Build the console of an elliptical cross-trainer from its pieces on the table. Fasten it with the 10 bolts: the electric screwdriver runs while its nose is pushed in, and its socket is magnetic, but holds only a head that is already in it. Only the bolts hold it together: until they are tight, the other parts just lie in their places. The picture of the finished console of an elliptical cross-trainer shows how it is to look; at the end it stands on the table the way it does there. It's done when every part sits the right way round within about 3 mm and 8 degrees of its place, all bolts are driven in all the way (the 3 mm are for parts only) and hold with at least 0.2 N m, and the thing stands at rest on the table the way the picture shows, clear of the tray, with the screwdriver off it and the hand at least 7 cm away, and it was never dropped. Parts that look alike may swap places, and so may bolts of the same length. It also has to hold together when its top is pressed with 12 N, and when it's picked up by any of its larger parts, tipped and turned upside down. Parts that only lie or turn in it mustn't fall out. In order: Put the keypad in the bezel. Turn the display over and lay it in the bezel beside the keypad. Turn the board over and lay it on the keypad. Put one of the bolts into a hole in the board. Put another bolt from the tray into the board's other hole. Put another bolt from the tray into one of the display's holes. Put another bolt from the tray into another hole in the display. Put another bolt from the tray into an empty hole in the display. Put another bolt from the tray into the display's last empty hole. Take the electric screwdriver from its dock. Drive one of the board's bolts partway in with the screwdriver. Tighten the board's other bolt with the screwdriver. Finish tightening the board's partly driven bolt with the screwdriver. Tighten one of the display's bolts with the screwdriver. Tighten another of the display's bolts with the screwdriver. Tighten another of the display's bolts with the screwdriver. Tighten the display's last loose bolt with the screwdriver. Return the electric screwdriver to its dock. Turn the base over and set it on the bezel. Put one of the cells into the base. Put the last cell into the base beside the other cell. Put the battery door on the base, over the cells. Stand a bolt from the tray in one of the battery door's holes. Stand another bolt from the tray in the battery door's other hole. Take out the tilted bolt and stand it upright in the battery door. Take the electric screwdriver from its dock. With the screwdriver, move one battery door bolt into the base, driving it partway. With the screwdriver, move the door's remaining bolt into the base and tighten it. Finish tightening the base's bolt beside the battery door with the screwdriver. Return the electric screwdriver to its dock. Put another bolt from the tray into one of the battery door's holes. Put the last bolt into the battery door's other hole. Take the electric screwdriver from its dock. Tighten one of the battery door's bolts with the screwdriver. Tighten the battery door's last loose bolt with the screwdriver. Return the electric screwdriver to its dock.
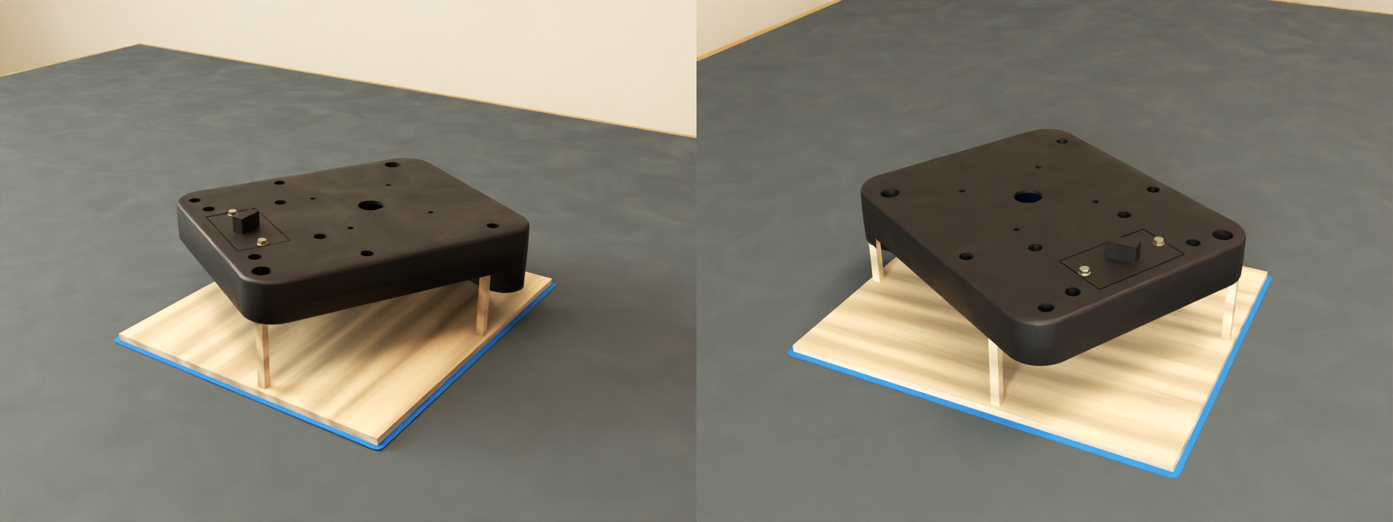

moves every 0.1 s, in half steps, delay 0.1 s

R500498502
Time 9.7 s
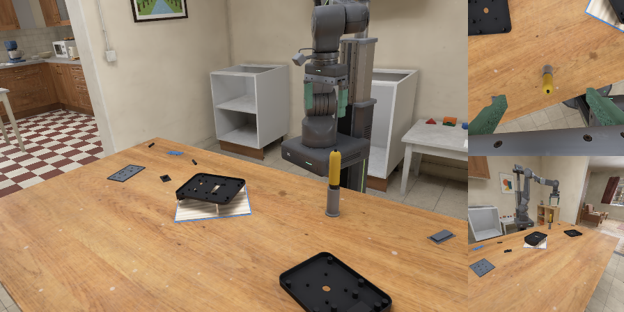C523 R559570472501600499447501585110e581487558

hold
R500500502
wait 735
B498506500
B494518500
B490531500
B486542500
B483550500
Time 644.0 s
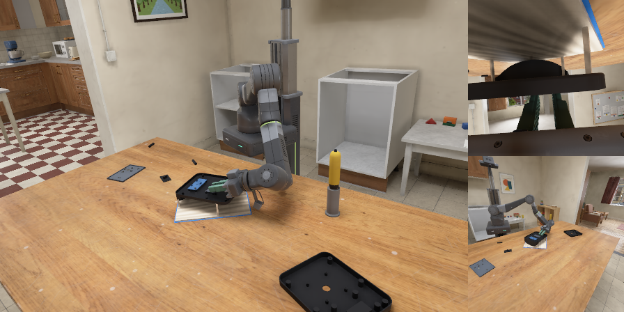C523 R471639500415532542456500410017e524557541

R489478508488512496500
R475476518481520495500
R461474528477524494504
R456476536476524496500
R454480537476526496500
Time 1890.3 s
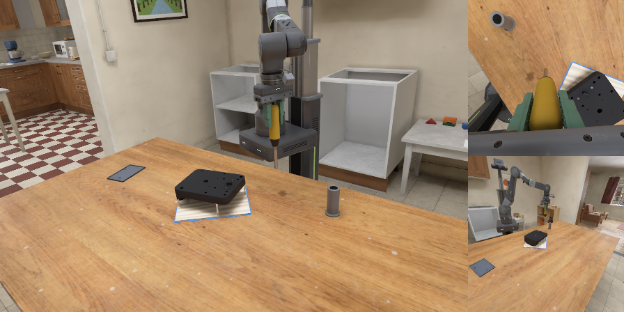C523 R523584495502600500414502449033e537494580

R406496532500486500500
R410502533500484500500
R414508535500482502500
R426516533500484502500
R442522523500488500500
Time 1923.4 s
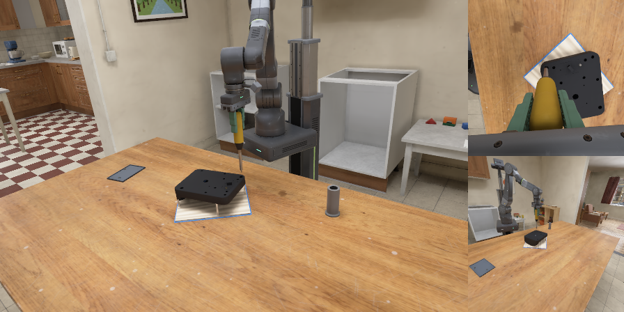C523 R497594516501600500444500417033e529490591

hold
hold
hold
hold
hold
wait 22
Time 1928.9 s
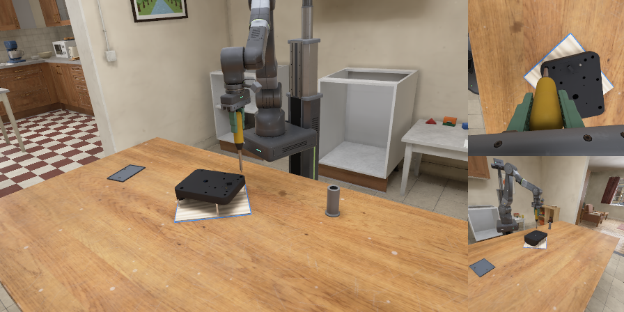C523 R497594516501600500444500417033e529490591

hold
hold
hold
hold
hold
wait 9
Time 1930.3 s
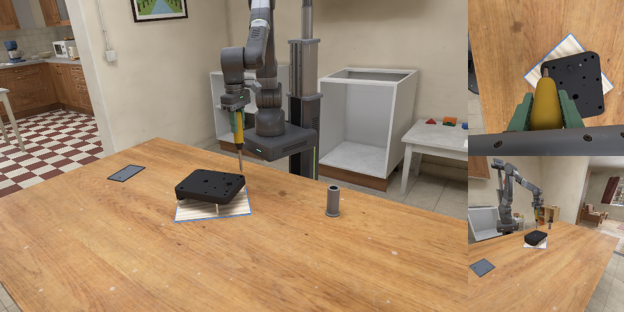C523 R497594516501600500444500417033e529490591

hold
hold
hold
hold
hold
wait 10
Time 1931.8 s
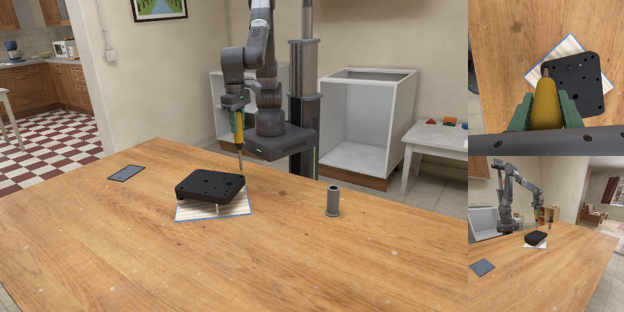C523 R497594516501600500444500417033e529490591

hold
hold
hold
hold
hold
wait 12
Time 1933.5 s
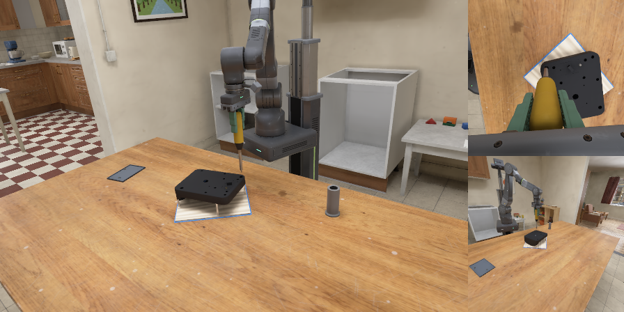C523 R497594516501600500444500417033e529490591

hold
hold
hold
hold
hold
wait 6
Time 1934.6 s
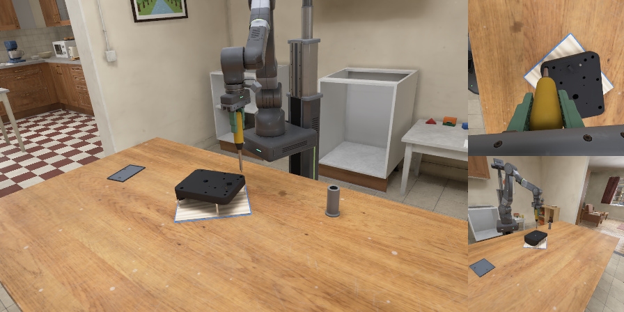C523 R497594516501600500444500417033e529490591

hold
hold
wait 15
R500502502
R498514502
R498520502
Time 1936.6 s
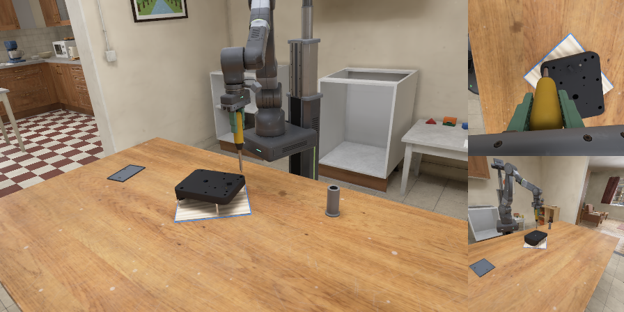C523 R497595516501600500444500417033e528490590

R497520504
R497518504
R497512504
R497506504
hold
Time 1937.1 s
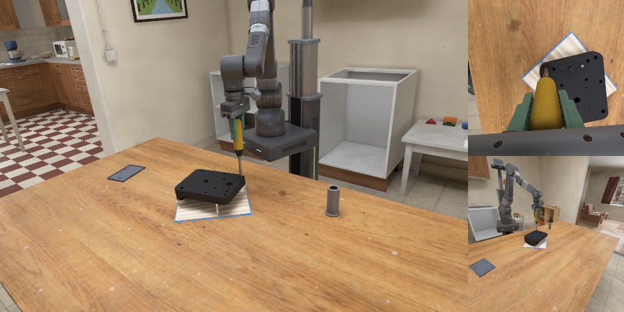C523 R497601516501600500444500417033e528491587

hold
hold
hold
hold
hold
hold
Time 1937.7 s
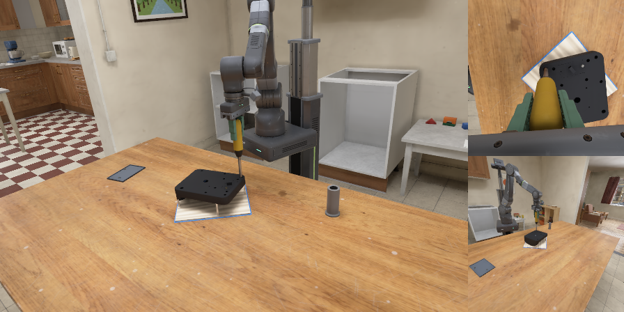C523 R496601516501600500444500417033e528491587

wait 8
R500498502
R500500502
R500500502
R502500500
R502500502
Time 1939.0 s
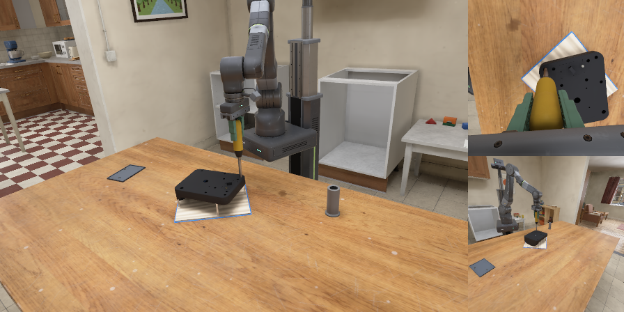C523 R496601516501600500444500417033e527491587

R501500504
hold
hold
hold
hold
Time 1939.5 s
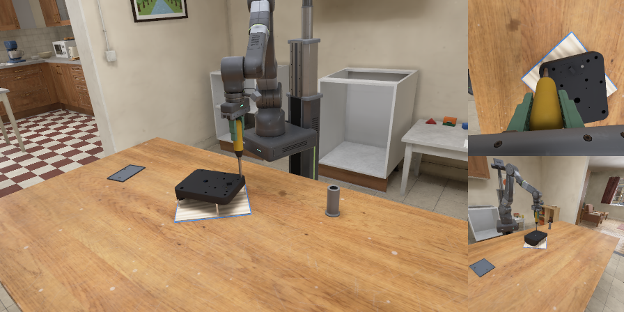C523 R497601516500600500444500417033e528491587

hold
R500500502
hold
hold
hold
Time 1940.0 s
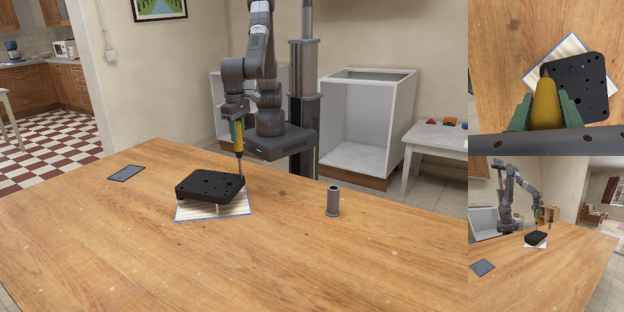C523 R497602516501600500444500417033e528492587

hold
hold
hold
hold
hold
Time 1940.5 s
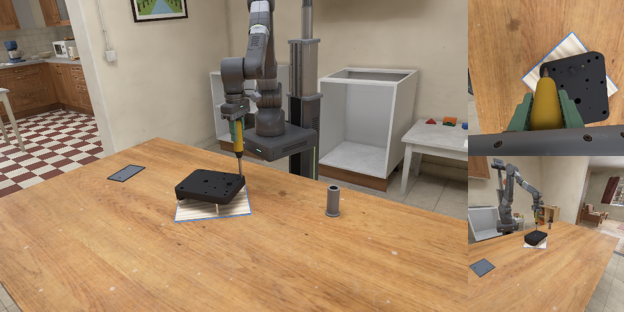C523 R497602516501600500444500417033e528491587

hold
hold
hold
hold
hold
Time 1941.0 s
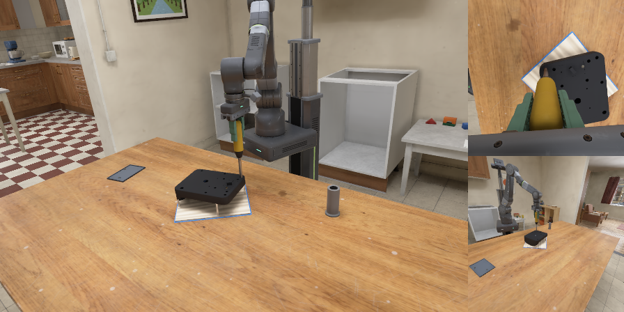C523 R497602516501600500444500417033e528491587

R499498504
hold
R500498502
hold
R502498500
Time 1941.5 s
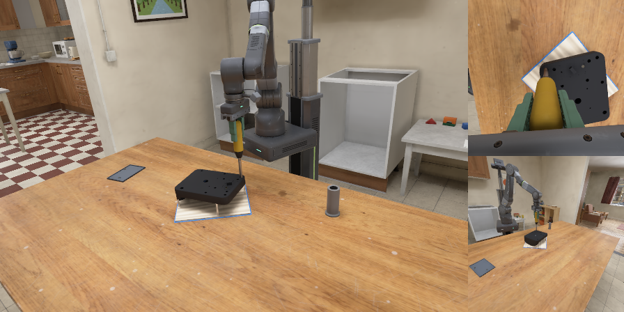C523 R497602516501600500444500417033e527492586

R504498503
hold
R499496506
hold
R497498504
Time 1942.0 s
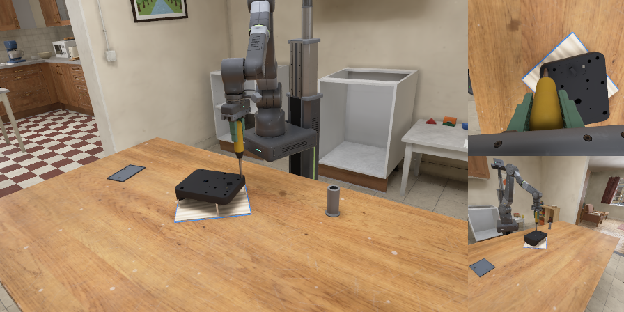C523 R497602516501600500444500417033e528491587

hold
R500496502
R500494500
hold
hold
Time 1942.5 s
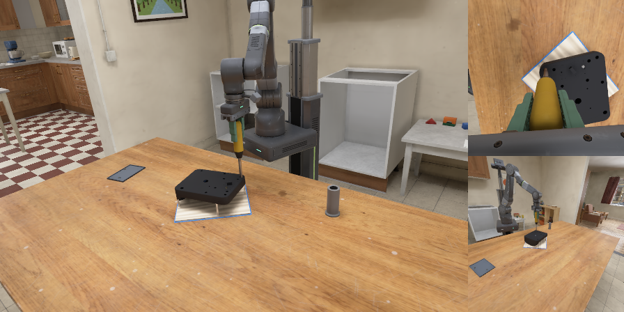C523 R497602516501600500444500417033e527492586

R502498502
hold
hold
hold
hold
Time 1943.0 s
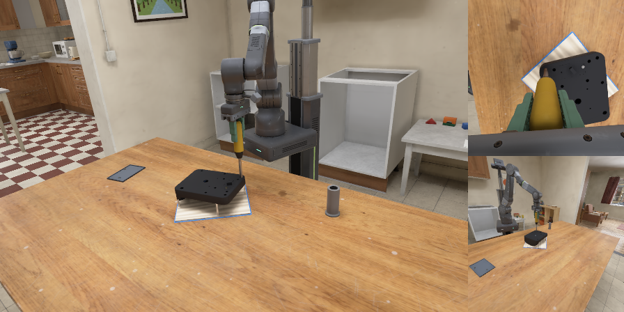C523 R497602516501600500444500417033e528492586

hold
hold
hold
hold
hold
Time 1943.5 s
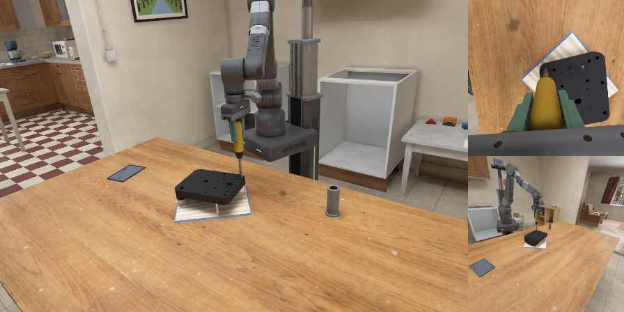C523 R497602516501600500444500417033e528492586

hold
hold
hold
hold
hold
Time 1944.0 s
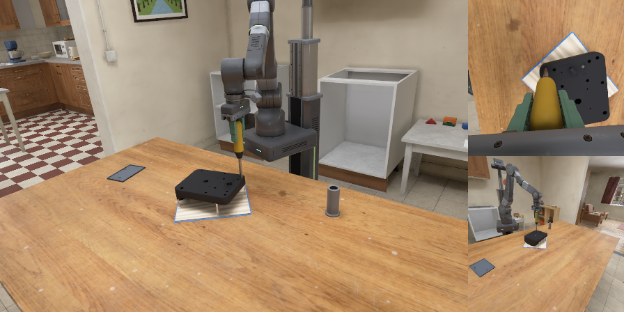C523 R497602516501600500444500417033e528492586

hold
hold
hold
hold
hold
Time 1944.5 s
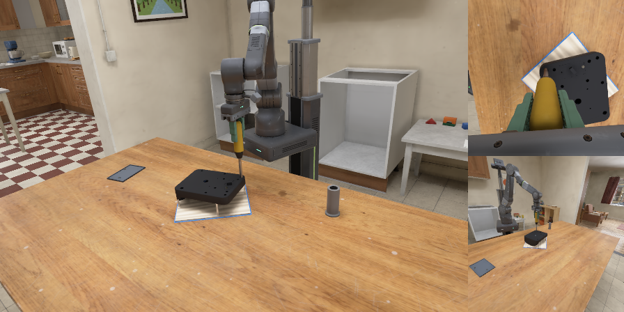C523 R497602516501600500444500417033e528492586

R499498504
R499504504
R499510504
R499508504
hold
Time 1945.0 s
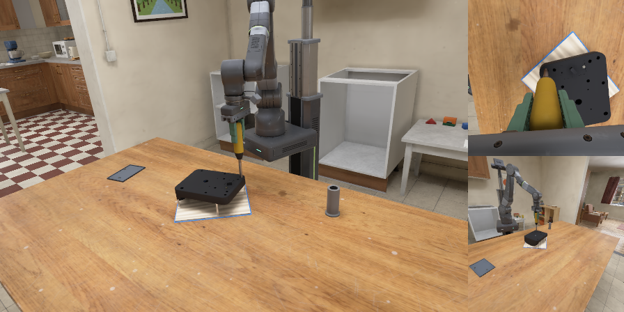C523 R497604516501600500444500417033e527492586

hold
hold
hold
hold
hold
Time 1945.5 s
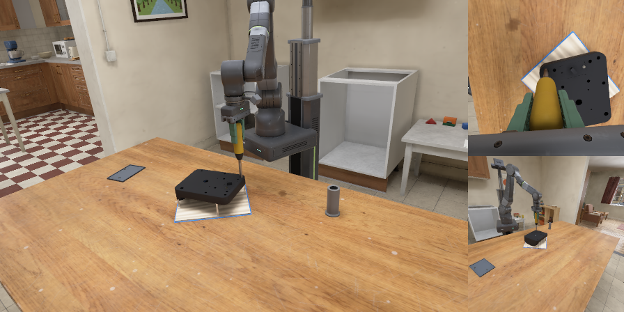C523 R497604517501600500444500417033e527492586

hold
hold
hold
hold
hold
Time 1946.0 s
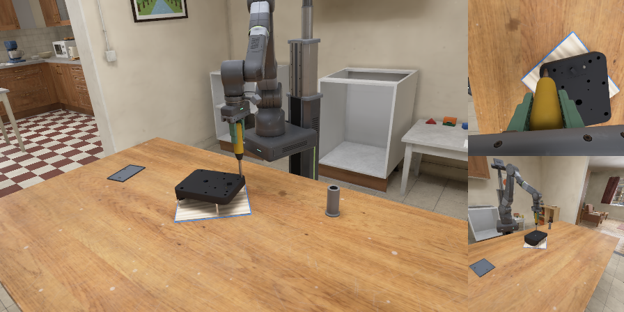C523 R497604517501600500444500417033e527492586

hold
hold
R500500502
hold
hold
